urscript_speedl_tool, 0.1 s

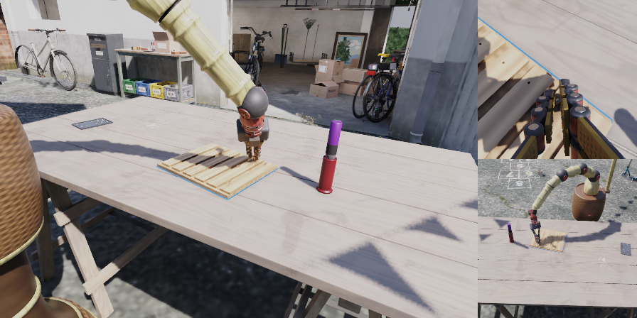R 63 386 918, 8 76 64, 99 -13 3, 6. Base. Camera 437, 2 41 91, 100 -4 0

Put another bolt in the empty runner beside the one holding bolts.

speedl(in_tool([-0.004, 0.000, 0.003, 0.00, 0.00, 0.00]), a=5)
rq_move(254)
set_base([0.000, 0.000, 0.00])
